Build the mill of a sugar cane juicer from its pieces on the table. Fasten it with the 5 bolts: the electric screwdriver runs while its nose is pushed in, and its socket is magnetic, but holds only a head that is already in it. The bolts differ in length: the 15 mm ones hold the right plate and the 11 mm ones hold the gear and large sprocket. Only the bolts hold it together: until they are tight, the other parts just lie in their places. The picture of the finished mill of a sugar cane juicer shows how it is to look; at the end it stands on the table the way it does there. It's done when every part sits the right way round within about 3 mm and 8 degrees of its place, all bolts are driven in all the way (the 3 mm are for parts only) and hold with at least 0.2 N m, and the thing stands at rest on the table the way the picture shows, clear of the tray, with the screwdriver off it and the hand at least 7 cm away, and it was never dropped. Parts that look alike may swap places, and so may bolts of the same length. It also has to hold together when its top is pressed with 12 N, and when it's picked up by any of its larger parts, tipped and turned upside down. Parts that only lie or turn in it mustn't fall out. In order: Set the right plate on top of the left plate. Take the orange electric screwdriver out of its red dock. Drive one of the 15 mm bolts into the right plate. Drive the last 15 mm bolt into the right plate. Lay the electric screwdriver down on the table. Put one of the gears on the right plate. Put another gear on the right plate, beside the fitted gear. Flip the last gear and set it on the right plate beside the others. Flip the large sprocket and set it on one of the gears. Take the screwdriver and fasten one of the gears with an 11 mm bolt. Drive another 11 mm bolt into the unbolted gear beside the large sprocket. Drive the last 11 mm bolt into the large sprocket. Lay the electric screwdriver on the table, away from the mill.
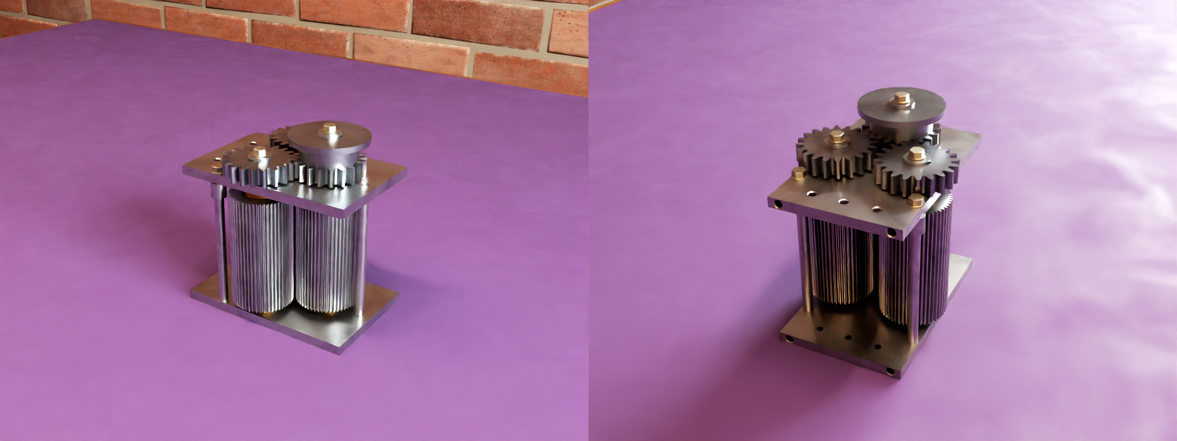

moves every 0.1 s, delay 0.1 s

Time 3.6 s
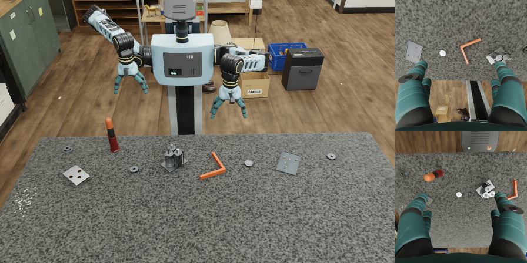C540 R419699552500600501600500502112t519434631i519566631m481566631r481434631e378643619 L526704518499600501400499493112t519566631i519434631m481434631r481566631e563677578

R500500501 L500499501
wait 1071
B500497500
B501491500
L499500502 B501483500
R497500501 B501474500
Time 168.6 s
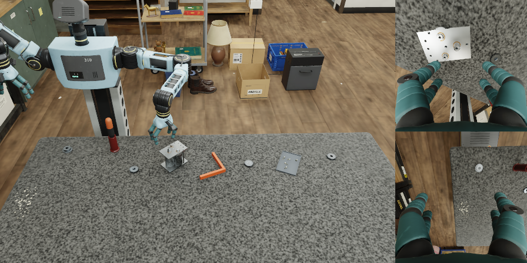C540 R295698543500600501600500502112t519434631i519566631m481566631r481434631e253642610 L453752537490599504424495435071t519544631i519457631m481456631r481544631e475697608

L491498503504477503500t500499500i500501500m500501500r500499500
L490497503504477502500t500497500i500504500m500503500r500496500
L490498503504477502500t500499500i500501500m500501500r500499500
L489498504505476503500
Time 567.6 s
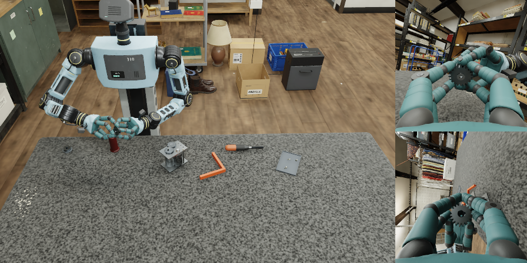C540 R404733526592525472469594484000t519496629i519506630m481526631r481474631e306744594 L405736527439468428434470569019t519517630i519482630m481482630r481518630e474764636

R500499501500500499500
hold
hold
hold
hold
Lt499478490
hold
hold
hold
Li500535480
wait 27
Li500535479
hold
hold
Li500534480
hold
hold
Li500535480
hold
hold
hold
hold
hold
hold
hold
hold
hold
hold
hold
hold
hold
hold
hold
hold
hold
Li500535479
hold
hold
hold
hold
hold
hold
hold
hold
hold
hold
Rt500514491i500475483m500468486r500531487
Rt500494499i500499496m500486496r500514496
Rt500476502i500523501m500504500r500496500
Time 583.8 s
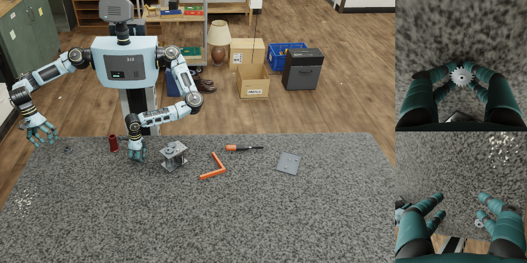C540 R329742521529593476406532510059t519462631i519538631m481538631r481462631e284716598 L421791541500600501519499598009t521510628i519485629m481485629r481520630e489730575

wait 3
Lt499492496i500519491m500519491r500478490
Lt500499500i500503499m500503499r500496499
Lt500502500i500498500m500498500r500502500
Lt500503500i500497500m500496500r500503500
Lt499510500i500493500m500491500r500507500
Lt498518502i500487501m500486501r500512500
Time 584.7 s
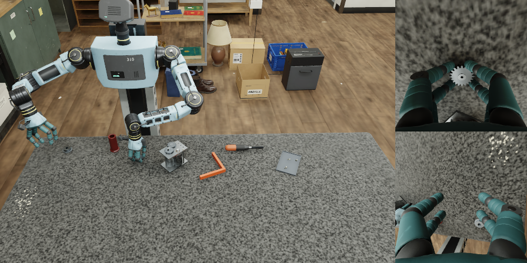C540 R329742521529593476406532510059t519462631i519538631m481538631r481462631e284716598 L421791541500600501519499598017t521514628i519481629m481481630r481524631e489730575

Lt498520502i500484501m500485501r500513500
Lt498511502i500492501m500491501r500505500
Lt499503501m500498501r500499500
hold
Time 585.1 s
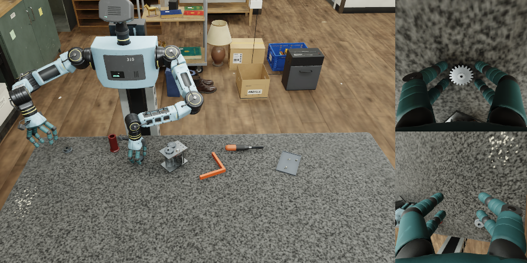C540 R329742521529593476406532510059t519462631i519538631m481538631r481462631e284716598 L421791541500600501519499598049t519533630i519468630m481468631r481535631e489730575

Lt500498500
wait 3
L501499501t500502500i500499500m500499500r500501500
L501497501
L501493501t500503500i500498500m500497499r500502500
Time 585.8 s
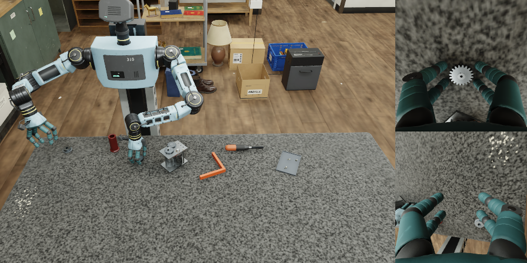C540 R329742521529593476406532510059t519462631i519538631m481538631r481462631e284716598 L421790541500600501519499598047t519532631i519468631m481468631r481532631e489730575

L501488501m500498500r500502500
L501486500
L501488500
L501492500
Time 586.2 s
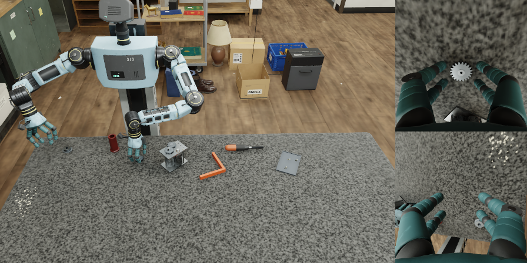C540 R329742521529593476406532510059t519462631i519538631m481538631r481462631e284716598 L421787541500600501519499598051t519534631i519467631m481466631r481533631e490730575

hold
hold
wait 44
L503500501500499499500
L505500500500498498500
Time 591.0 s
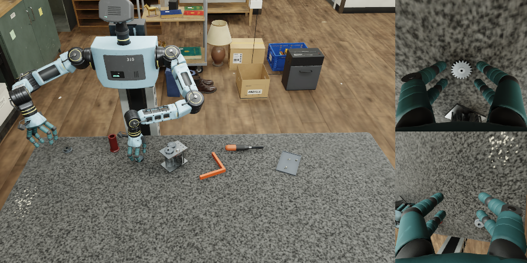C540 R329742521529593476406532510059t519462631i519538631m481538631r481462631e284716598 L421786540500600501519499598051t519534631i519467631m481466631r481534631e490729574

L510500499499497497500
L512501498499496496500
L512501498
L509502499500497497500
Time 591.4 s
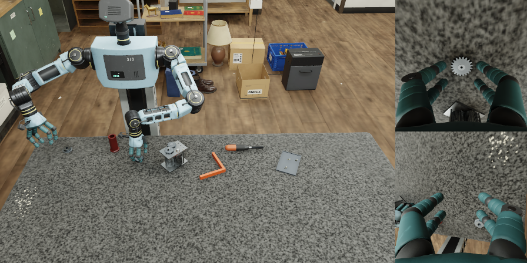C540 R329742521529593476406532510059t519462631i519538631m481538631r481462631e284716598 L424786540503600500516499599051t519534631i519467631m481466631r481534631e490729574

L506501500
hold
hold
hold
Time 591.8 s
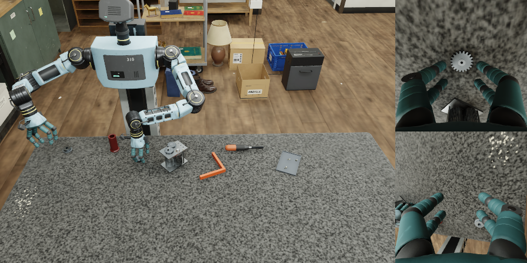C540 R329742521529593476406532510059t519462631i519538631m481538631r481462631e284716598 L426786540505600500514499599051t519534631i519467631m481466631r481534631e491729575

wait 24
L501501500
L501502500
L501504501e500498499
L501506502
L501508501
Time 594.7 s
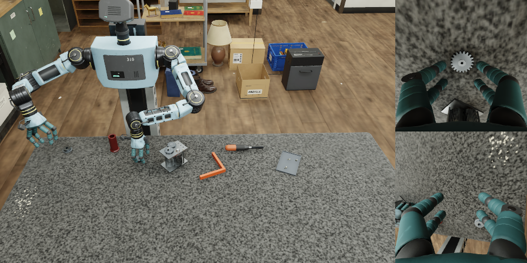C540 R329742521529593476406532510059t519462631i519538631m481538631r481462631e284716598 L426787539505600500514499599051t519534631i519467631m481466631r481534631e491729575

L501509500
L501508500
L501505501
hold
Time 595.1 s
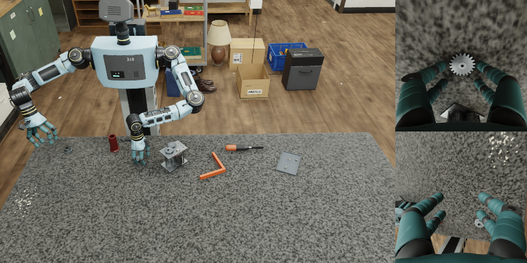C540 R329742521529593476406532510059t519462631i519538631m481538631r481462631e284716598 L426790539505600501514499599051t519534631i519467631m481466631r481534631e490729575

Li500499501
hold
L501501501
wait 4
Lt499500500
Li500499500
hold
Lt500500501
Li500498501
hold
L501501502t500501500
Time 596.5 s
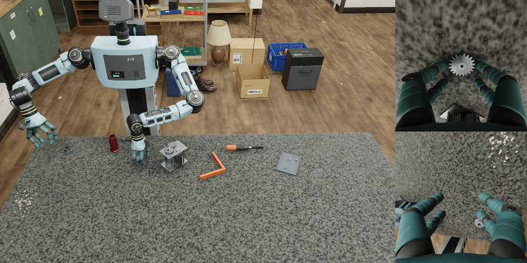C540 R329742521529593476406532510059t519462631i519538631m481538631r481462631e284716598 L426790540505600501514499599051t518534631i519466631m481466631r481534631e491729575

Lt500496500i500503500m500504500r500497500
Lt500495500i500505500m500505500r500495500
Lt500495500m500505500
L501501501t500494500i500505500m500505500r500495500
Lt500494500i500506500m500505500r500495501
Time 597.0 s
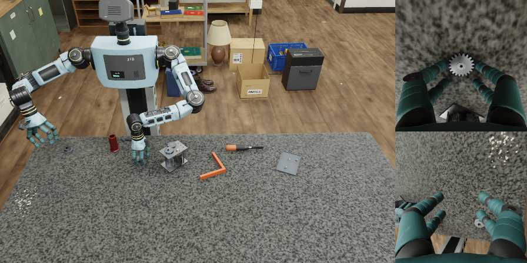C540 R329742521529593476406532510059t519462631i519538631m481538631r481462631e284716598 L426790540505600500514499599047t518531631i519468631m481470631r481530631e491729575

Lt500494500m500505500
Lt500500499i500506500m500505500r500495500
Li500501500m500505500r500494500
Lm500505500r500494500
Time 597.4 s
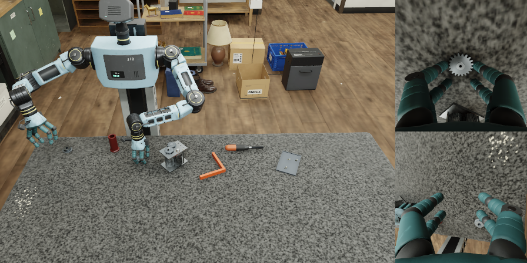C540 R329742521529593476406532510059t519462631i519538631m481538631r481462631e284716598 L426790540505600500514499599042t518528631i519470632m481476631r481525631e491729575

Lm500505500r500494500
Lm500505500r500494500
Lm500505500r500494500
Lm500505500r500494500
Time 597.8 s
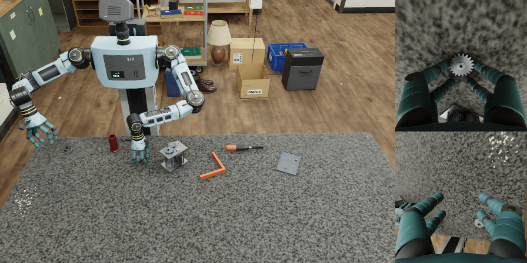C540 R329742521529593476406532510059t519462631i519538631m481538631r481462631e284716598 L426790540505600500514499599042t518529631i519471631m481481631r481518631e491729575

Lm500505500r500494500
Lm500505500r500494500
Lm500505500r500494500
Lm500505500r500494500
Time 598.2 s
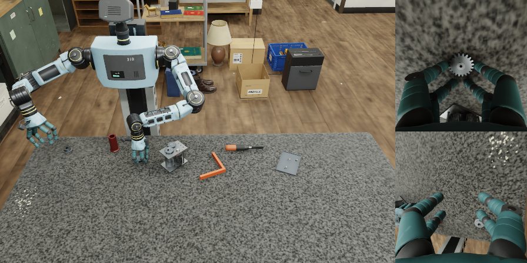C540 R329742521529593476406532510059t519462631i519538631m481538631r481462631e284716598 L426790540505600500514499599042t518529631i519471631m481487631r481512631e491729575

Lm500505500r500494500
Lm500505500
Li500501500r500499500
Lt500490498i500517496m500514493r500485492
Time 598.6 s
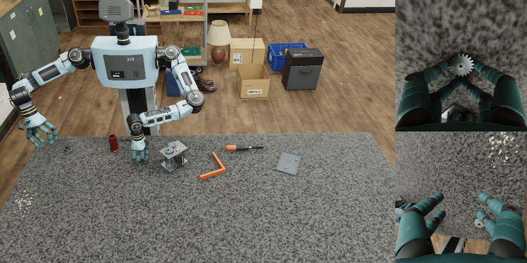C540 R329742521529593476406532510059t519462631i519538631m481538631r481462631e284716598 L426790540505600500514499599042t518529631i519471631m481492632r481506632e491729575

Lt500480495i500531489m500526483r500473482
Lt500475491i500540482m500533475r500466473
Lr500467474
Lt500476491i500540482m500533476r500466474
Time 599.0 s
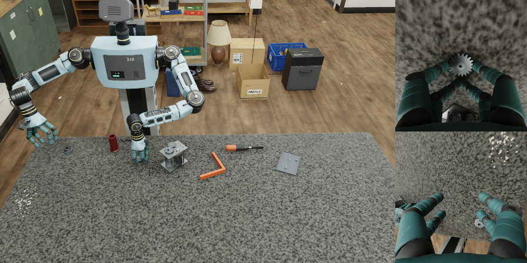C540 R329742521529593476406532510059t519462631i519538631m481538631r481462631e284716598 L426790540505600500514499599037t518525630i519472631m481494630r481504631e491729575

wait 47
Li499540481
L501499501
L501497501
L501493501
L501486501
L502478500
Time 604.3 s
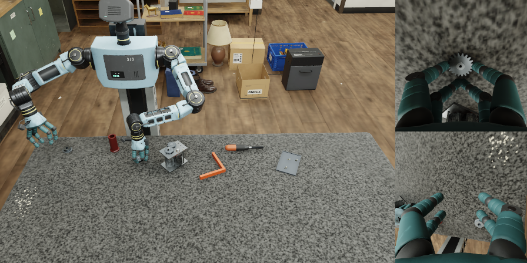C540 R329742521529593476406532510059t519462631i519538631m481538631r481462631e284716598 L426790540505600500514499599037t518525630i519472631m481494630r481504630e491729575

L502471497
L506463494
L511456491
L520452488
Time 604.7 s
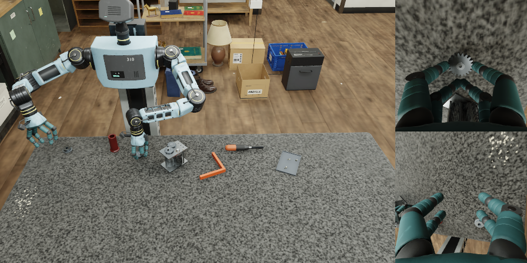C540 R329742521529593476406532510059t519462631i519538631m481538631r481462631e284715598 L427781539505600500514499599036t518525630i519472631m481494630r481504630e492726574

L529451486500499500500
L538454486
L547459486
L553465487e530478513
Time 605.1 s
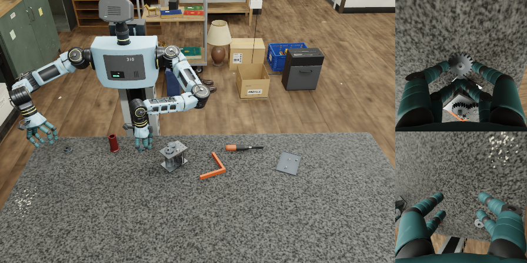C540 R329742521529593476406532510059t519462631i519538631m481538631r481462631e284715598 L435765534505600500513499599036t518525630i519473631m481494630r481504630e497719574

L556470490500499500500i499539481
L558475493i499539481
L559480495i499539481
L558489497i499539481
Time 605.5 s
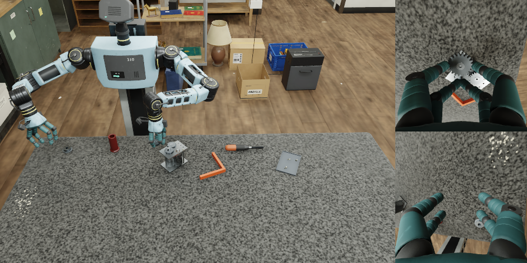C540 R329742521529593476406532510059t519462631i519538631m481538631r481462631e284716598 L453754530504600500512499599036t518525630i519473631m481494630r481504630e508713580

L555500500i499539481
L547510501i499539481
L534519503i499539481
L520521503i499539481
